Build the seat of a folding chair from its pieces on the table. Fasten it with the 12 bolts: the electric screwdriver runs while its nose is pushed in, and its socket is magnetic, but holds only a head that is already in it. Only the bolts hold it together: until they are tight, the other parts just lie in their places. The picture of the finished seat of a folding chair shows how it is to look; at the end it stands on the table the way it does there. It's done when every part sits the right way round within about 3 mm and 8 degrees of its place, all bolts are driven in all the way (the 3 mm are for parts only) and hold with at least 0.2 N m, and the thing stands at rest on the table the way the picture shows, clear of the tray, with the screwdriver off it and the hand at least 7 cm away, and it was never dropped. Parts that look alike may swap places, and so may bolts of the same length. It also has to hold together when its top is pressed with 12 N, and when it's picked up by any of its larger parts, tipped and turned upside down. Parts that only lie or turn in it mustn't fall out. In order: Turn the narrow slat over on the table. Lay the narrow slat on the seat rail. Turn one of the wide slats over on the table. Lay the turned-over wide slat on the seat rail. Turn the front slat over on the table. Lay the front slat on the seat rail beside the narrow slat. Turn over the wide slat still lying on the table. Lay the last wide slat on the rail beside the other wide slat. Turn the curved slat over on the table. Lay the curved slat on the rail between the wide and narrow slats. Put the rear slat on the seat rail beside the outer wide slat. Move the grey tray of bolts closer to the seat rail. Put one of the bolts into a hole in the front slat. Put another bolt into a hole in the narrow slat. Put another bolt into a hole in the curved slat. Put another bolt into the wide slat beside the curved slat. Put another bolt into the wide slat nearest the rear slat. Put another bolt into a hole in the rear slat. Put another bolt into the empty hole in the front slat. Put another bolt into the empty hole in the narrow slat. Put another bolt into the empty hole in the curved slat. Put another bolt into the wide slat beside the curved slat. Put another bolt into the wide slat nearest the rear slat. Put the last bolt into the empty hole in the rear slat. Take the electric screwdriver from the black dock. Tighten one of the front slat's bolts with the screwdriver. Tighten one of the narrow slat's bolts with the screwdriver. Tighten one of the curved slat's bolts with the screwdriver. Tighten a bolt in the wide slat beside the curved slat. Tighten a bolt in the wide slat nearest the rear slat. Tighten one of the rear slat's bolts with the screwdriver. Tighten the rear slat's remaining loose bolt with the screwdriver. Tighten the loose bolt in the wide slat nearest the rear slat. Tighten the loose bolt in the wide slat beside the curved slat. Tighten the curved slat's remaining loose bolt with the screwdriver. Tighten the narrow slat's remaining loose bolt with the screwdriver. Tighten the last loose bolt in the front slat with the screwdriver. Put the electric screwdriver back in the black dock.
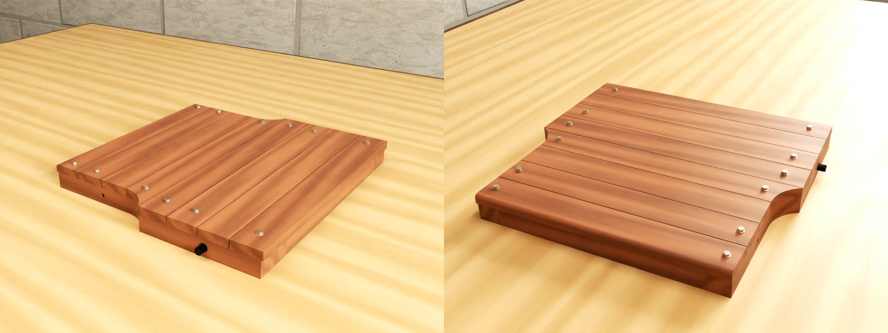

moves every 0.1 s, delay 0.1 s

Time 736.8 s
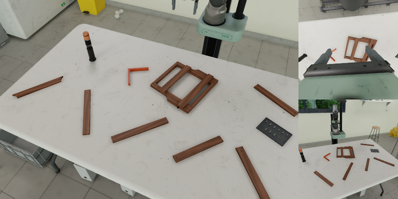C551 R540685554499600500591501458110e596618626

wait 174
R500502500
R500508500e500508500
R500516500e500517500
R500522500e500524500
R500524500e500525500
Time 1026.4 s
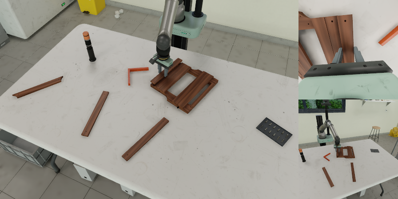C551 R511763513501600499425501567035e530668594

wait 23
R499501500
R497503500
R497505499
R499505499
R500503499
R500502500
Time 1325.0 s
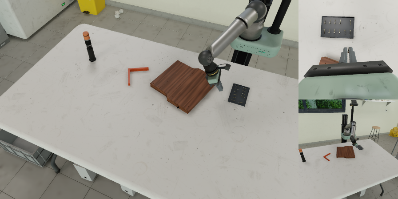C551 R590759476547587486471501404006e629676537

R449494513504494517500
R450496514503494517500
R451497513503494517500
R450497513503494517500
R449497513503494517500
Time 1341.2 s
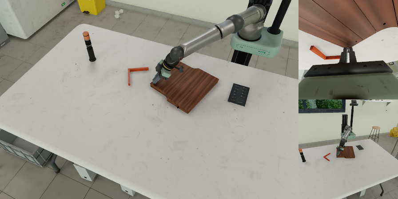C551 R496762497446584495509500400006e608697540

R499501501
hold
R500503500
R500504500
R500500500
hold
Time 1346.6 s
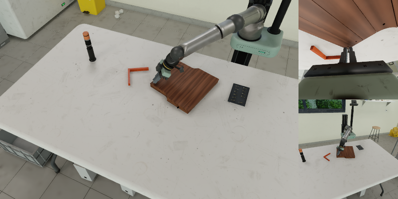C551 R497762497446584495509500400006e609696540

R499500500
hold
R499502500
R500503500
R500504500
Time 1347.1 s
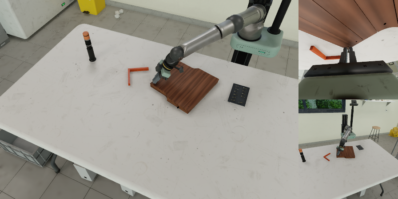C551 R496762497446584495509500400006e608697540

R500500500
hold
hold
hold
hold
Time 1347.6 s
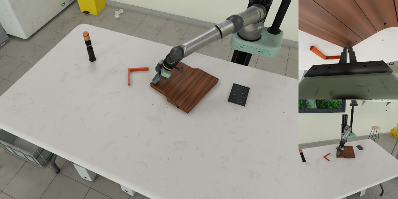C551 R496762497446584495509500400006e608697540

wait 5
R500499500
R500498500
R500497500
R500497500
hold
hold
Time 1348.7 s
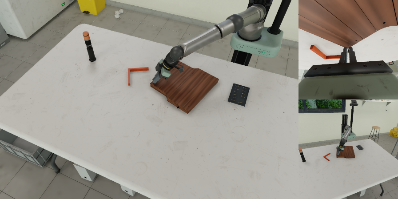C551 R496761497446584495509500400006e608696540

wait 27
R500501499
R501502499
R500503500
R500502500
R500502500
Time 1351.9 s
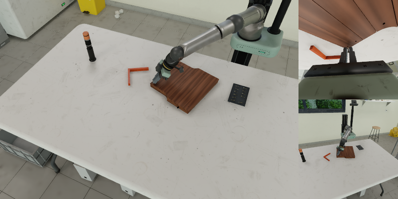C551 R496762497446584495509500400006e608697540

R500501500
R499501500
hold
R500503500
R500504500
R500500500
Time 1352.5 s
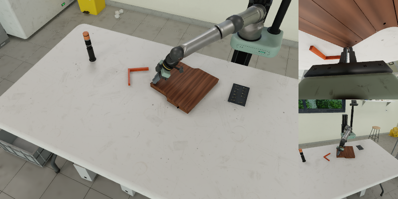C551 R496762497446584495509500400006e608697540

hold
hold
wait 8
R500499500
R500497500
R500496500
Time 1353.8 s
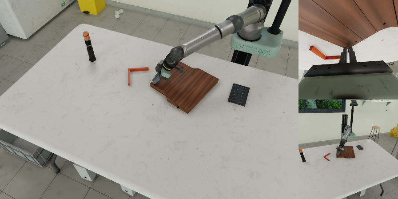C551 R496762497446584495509500400006e608697540

hold
hold
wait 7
R500499500
hold
hold
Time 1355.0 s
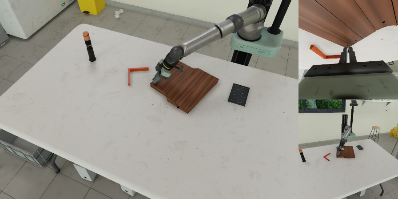C551 R496761497446584495509500400006e608697540

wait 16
R500500501
R500501502
R500501502
R500501501
R500502500
hold
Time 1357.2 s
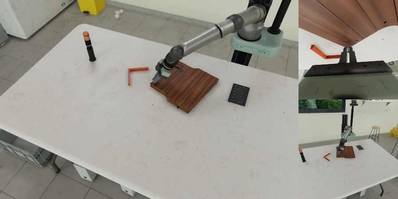C551 R496761497446584495509500400006e608696541

R500502500
hold
R500501500
hold
R499501500
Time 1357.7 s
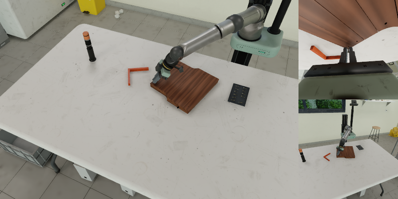C551 R496762497446584495509500400006e608696540

R500502500
R501503500
R501505500
R500500500
hold
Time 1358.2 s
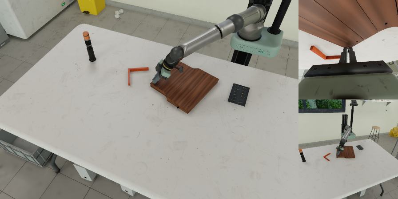C551 R496762497445583495509500400006e608696540

hold
hold
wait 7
R500499499
R500497499
R499497500
